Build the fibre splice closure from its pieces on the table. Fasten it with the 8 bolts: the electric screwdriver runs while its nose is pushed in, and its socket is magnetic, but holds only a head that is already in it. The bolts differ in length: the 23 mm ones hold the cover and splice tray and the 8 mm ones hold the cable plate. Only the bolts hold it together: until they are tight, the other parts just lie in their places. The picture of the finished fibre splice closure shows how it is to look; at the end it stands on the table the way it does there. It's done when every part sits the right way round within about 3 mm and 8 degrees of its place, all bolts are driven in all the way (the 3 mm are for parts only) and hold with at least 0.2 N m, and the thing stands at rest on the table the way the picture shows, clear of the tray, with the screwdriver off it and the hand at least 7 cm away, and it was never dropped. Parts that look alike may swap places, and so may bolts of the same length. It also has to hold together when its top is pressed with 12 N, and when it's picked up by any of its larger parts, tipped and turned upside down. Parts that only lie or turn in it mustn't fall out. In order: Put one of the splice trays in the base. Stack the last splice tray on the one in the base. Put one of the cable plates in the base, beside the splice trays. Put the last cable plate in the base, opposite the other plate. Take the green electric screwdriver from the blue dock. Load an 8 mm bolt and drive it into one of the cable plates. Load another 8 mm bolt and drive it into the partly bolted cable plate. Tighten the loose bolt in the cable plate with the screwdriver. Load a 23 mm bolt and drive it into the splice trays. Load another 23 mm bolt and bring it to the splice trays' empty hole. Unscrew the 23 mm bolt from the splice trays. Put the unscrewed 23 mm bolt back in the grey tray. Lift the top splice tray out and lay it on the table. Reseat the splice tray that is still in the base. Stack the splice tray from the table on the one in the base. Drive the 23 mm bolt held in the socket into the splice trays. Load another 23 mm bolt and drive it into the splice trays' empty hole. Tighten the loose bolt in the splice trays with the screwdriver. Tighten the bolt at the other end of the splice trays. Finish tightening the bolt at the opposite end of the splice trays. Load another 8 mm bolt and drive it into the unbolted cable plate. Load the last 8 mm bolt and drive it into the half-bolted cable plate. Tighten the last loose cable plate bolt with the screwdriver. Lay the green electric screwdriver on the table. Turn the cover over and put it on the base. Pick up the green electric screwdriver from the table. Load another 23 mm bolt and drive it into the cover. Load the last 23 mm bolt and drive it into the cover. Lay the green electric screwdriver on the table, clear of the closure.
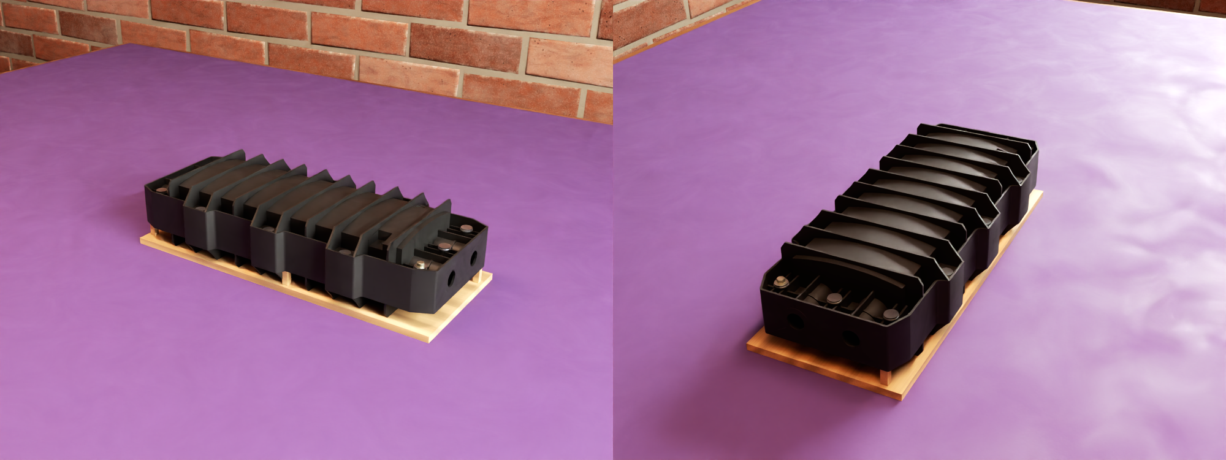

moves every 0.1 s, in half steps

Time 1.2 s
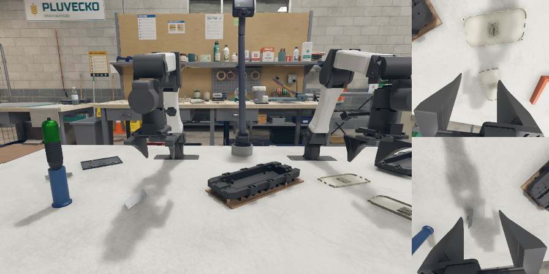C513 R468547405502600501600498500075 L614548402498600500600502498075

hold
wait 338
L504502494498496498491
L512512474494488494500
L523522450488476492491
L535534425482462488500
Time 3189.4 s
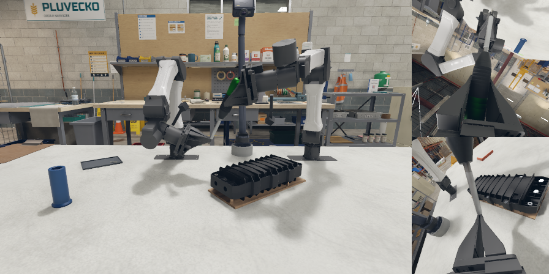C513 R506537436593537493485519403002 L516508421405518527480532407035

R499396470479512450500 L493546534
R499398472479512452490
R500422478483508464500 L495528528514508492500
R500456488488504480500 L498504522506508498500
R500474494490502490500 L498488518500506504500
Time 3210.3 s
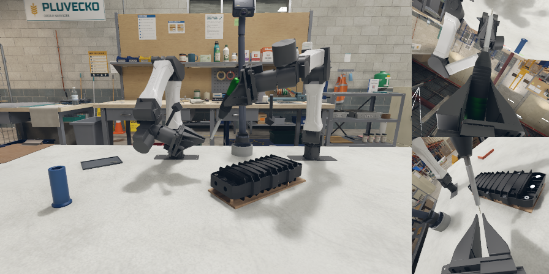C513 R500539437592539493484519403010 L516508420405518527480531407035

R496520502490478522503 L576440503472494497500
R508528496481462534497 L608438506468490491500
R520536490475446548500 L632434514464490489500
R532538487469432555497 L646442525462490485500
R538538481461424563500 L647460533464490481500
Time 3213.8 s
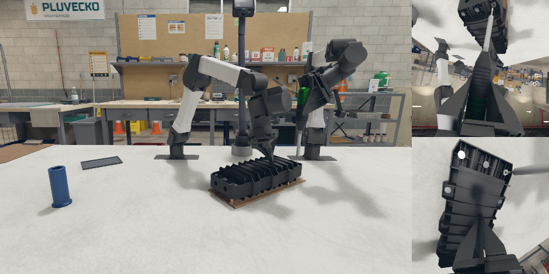C513 R556553421526596486589471464002 L577518427418557493509502400035

hold
hold
hold
hold
hold
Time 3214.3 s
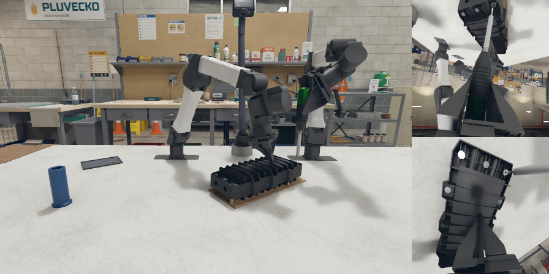C513 R556553421526596486589471464002 L577518427418557493509502400035

hold
hold
hold
hold
hold
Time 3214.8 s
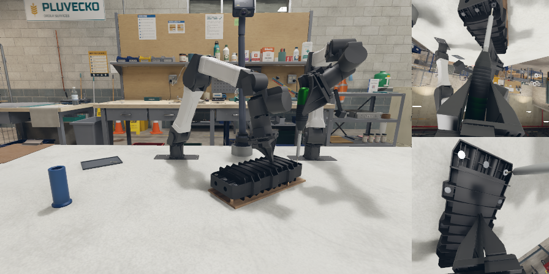C513 R556553421526596486589471464002 L577518427418557493509502400035

hold
hold
hold
hold
hold
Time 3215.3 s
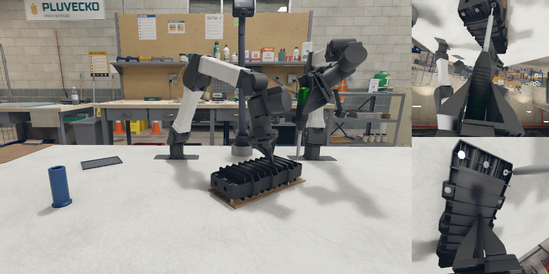C513 R556553421526596486589471464002 L577518427418557493509502400035

hold
hold
hold
hold
hold
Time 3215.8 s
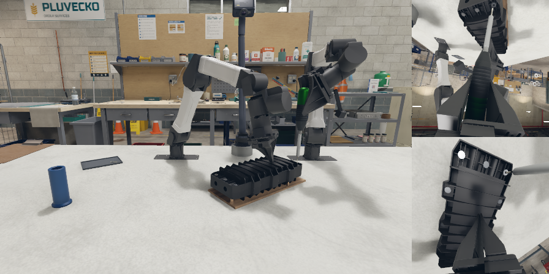C513 R556553421526596486589471464002 L577518427418557493509502400035

hold
hold
hold
hold
hold
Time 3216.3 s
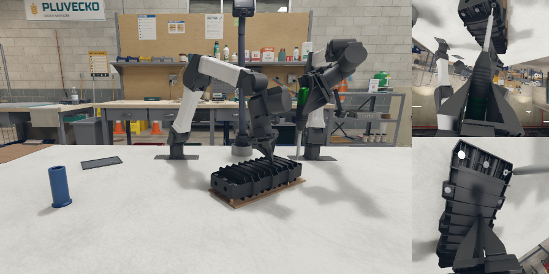C513 R556553421526596486589471464002 L577518427418557493509502400035

hold
hold
hold
hold
hold
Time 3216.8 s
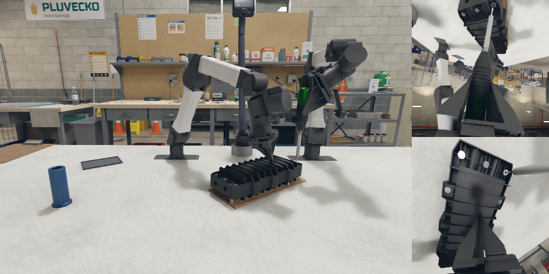C513 R556553421526596486589471464002 L577518427418557493509502400035

hold
hold
hold
hold
hold
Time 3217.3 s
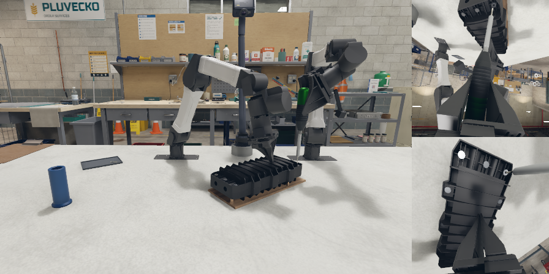C513 R556553421526596486589471464002 L577518427418558493509502400035

hold
hold
hold
hold
hold
